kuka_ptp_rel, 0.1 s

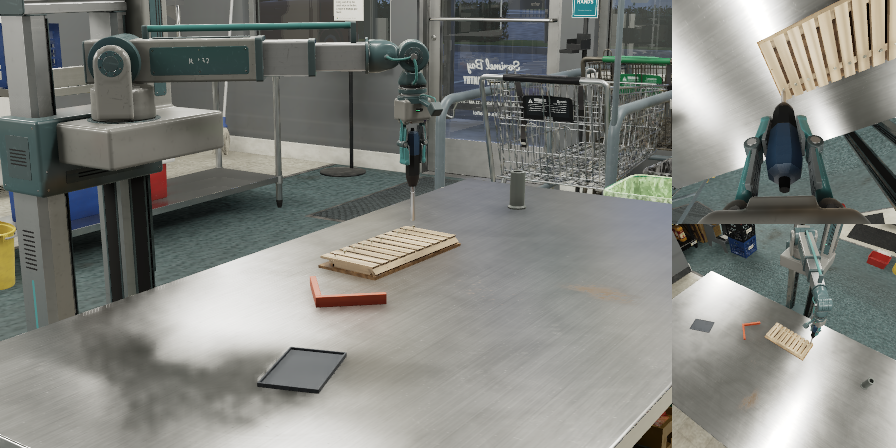R joints -36 90 94 94 0 -90 -121, 574 384 194, 0 1 -100, -39 -92 -1, 30. Torso joints 690. Base. Camera 1687 -1411 578, -58 78 -25, 81 59 -1

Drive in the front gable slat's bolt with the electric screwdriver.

PTP_REL {A1 0.03, A2 -0.22, A3 0.1, A4 0.1, A5 0.00, A6 0.22, A7 -0.03}
GRIP(20.4)
